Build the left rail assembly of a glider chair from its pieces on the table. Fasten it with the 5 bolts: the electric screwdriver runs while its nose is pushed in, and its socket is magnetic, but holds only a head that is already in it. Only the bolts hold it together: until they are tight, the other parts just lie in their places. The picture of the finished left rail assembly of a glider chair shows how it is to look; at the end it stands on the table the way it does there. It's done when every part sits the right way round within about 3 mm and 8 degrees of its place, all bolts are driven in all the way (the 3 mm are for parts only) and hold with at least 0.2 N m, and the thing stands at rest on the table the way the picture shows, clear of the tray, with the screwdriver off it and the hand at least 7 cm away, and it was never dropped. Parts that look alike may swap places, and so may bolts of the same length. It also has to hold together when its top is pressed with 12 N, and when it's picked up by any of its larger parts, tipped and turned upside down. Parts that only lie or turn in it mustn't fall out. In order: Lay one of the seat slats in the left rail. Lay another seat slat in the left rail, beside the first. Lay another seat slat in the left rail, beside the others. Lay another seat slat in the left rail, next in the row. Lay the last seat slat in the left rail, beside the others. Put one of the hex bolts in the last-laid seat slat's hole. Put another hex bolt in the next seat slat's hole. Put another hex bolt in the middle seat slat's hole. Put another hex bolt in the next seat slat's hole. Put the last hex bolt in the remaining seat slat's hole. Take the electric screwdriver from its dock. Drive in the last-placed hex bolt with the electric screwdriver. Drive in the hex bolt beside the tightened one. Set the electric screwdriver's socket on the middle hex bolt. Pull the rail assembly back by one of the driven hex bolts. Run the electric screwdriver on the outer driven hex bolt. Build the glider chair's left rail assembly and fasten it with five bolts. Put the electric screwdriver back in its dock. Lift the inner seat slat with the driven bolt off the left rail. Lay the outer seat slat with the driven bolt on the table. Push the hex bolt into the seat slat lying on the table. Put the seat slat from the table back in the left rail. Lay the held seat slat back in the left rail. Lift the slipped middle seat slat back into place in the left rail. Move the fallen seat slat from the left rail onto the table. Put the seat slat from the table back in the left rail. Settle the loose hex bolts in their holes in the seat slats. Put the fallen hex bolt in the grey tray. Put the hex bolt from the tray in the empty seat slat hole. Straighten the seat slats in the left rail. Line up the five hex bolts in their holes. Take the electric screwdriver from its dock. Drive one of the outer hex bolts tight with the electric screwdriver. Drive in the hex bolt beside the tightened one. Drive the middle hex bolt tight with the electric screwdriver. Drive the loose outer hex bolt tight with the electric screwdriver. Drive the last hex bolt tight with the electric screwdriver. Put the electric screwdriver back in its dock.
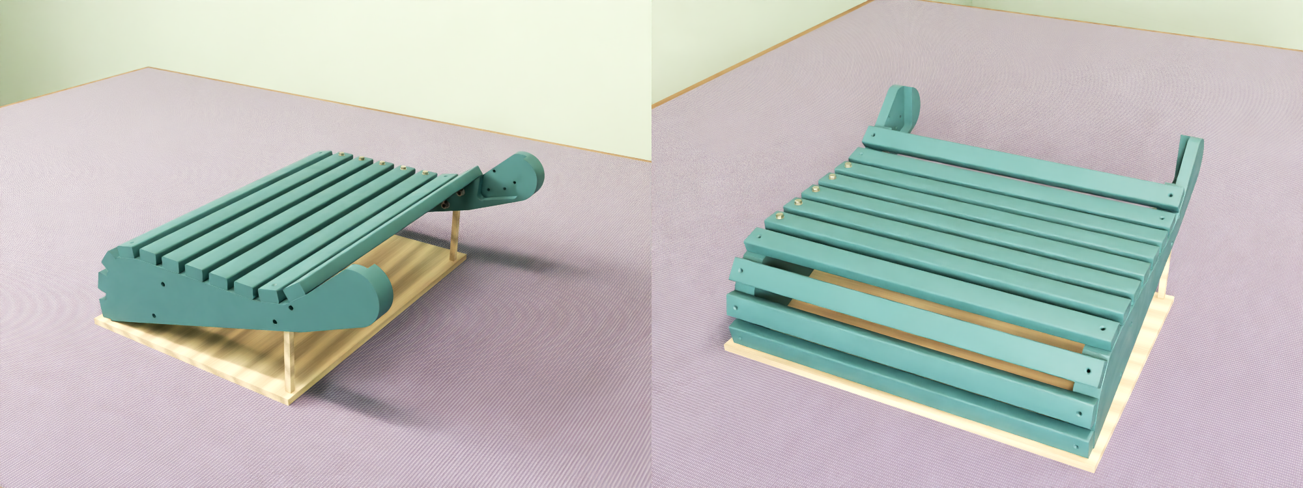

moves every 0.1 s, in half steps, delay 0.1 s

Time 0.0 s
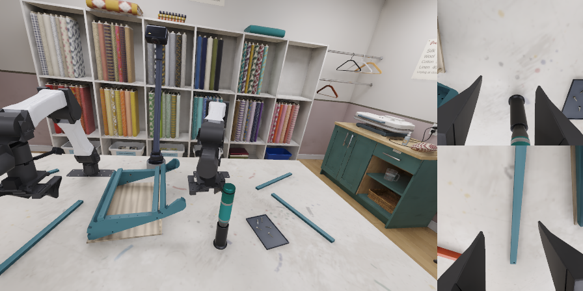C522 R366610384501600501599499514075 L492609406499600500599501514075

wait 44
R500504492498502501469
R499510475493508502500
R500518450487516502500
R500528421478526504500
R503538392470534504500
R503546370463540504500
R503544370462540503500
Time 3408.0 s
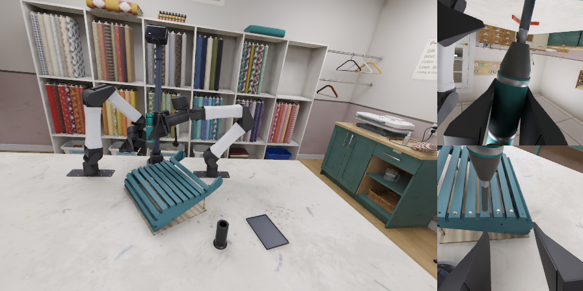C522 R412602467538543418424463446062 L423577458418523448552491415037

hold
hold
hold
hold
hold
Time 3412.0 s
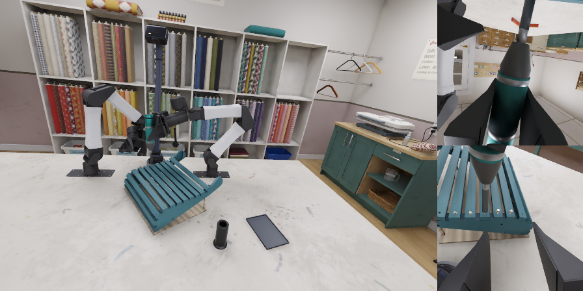C522 R412602467538543418424463446062 L423579458418524448552491415037

L485448495
hold
hold
hold
hold
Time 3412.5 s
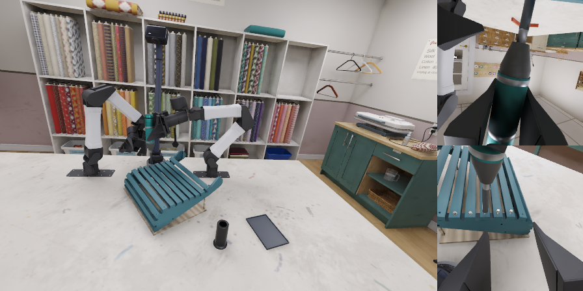C522 R412602467538543418424463446062 L422579458418524448552491415037

hold
hold
hold
hold
hold
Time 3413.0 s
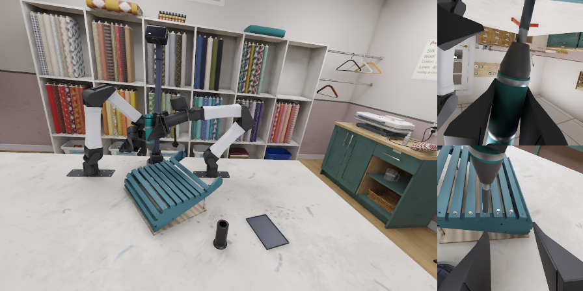C522 R412602467538543418424463446062 L422579458418524448552491415037

hold
hold
hold
hold
hold
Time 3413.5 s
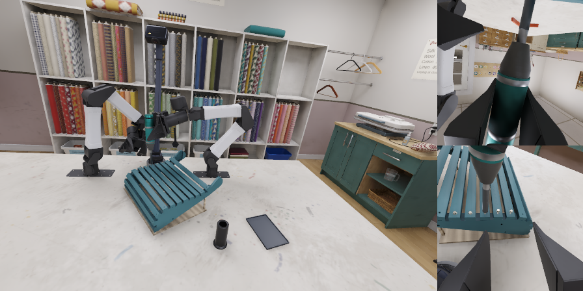C522 R412602467538543418424463446062 L422579458418524448552491415037

hold
hold
hold
hold
hold
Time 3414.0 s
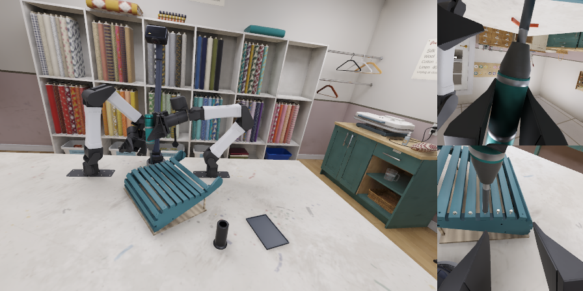C522 R412602467538543418424463446062 L422579458418524448552491415037

hold
hold
hold
hold
hold
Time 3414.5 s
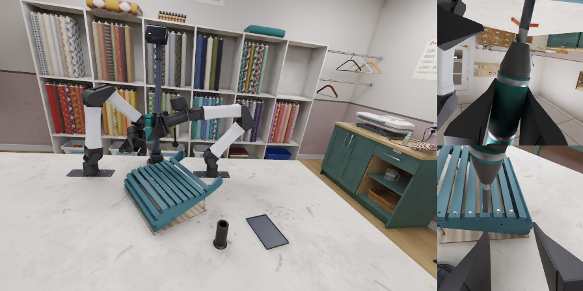C522 R412602467538543418424463446062 L422579458418524448552491415037

hold
hold
hold
hold
hold
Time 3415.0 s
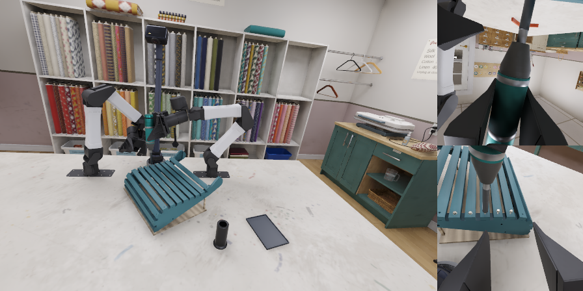C522 R412602467538543418425463446062 L422579458418524448552491415037

hold
hold
hold
hold
hold
